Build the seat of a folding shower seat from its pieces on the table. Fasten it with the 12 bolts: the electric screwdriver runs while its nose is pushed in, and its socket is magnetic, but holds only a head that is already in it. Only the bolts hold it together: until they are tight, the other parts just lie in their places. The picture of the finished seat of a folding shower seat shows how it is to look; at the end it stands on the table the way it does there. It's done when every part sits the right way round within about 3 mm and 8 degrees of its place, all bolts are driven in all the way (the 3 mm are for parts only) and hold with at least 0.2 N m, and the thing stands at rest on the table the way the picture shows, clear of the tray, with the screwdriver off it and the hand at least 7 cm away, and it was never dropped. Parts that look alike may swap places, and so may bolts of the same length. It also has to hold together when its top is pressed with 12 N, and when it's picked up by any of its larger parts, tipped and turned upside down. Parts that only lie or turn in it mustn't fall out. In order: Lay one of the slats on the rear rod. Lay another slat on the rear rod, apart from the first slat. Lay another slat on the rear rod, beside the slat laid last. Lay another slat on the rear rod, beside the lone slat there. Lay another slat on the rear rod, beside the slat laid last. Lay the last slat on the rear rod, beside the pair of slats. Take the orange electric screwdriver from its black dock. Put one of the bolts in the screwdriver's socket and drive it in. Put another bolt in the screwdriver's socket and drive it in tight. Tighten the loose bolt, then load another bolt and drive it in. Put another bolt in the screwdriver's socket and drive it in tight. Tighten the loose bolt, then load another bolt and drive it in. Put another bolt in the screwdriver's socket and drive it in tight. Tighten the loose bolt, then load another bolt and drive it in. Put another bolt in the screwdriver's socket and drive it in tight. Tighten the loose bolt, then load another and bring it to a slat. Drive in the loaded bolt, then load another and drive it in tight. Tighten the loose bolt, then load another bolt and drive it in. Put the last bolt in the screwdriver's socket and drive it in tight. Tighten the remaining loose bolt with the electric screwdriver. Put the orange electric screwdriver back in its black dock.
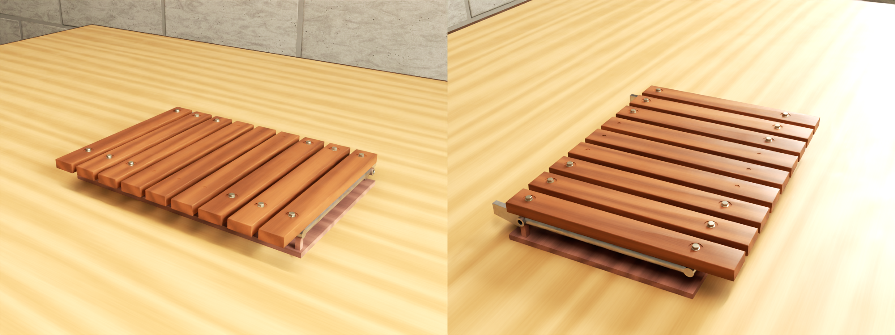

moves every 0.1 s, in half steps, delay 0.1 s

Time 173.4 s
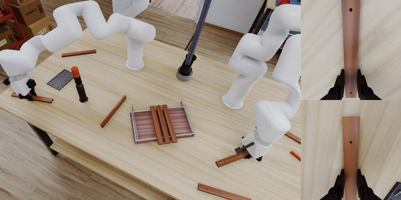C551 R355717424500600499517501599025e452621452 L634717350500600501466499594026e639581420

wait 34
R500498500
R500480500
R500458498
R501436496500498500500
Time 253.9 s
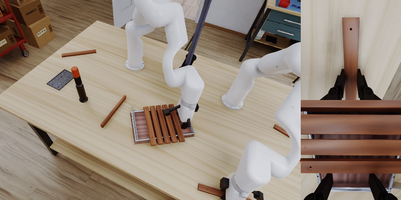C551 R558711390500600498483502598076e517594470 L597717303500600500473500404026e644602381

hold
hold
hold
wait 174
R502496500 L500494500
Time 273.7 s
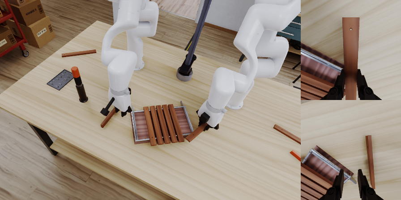C551 R478694390502600499420502560031e493583482 L580700378500600499568499426026e630582451

R411504502500478500500 L406496527502460500500
R437512500500484500500 L405496513500462500500e483492432
R465520500 L414496504500468500500
R486526502500498502503 L425496500500472500500
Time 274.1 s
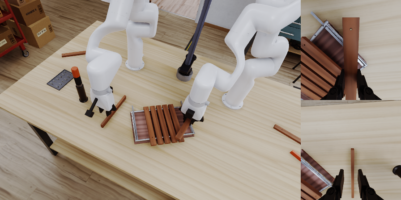C551 R460696390502600500412502548031e489585478 L559699383501600500587499451026e627581439

R500526500 L425492498500474502500e542506331
R502518502 L408484495497468506500
L398496502500464500500
R502500500500500500496 L391498500500460498500e448550398
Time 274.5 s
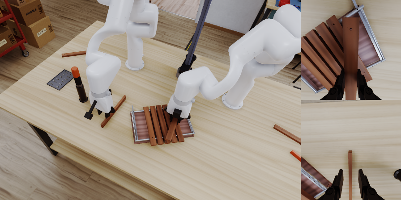C551 R460700390501600500412501547034e489585476 L540697382500600500596500472026e630585408

L391500498498458498500e438560407
L389500500498458500500e434568420
R500500500500500500507 L390500502498460500500e429572436
L398500502498464500500e431572452
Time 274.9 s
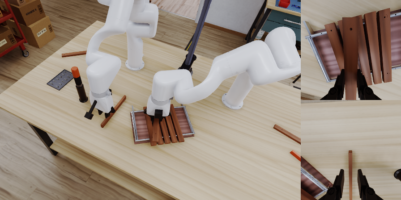C551 R460700390501600500412501547030e490585476 L520697381501600500600499498026e621595393

L418506503498472500500e444574456
L445518499500482502500e464568460
L474534500500490500500e479556466
L490536500e492540474
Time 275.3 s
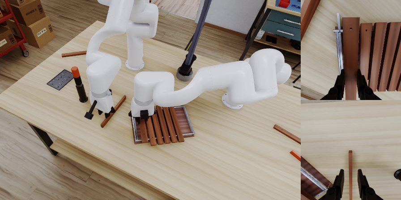C551 R460700390501600500412501547030e490585476 L505701381501600500599499517026e608613381

L495532503
L500522502
hold
hold
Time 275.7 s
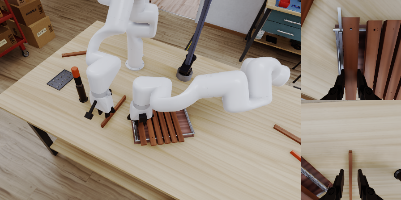C551 R460700390501600500412501547030e490585476 L504706381501600500599499517026e607617379

hold
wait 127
R500512500
R500530498e508508479
R502544500
